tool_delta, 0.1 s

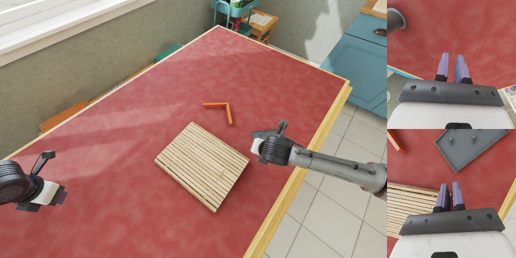R 261 592 284, 13 88 46, 93 6 -37, 10. L -421 548 99, 0 100 0, 99 0 -15, 16. Base. Head 0 58. Camera 678, 0 84 54, 100 0 0

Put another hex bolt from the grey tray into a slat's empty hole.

R527541530500532495500 L500500500500500500500 B500500500 E499500
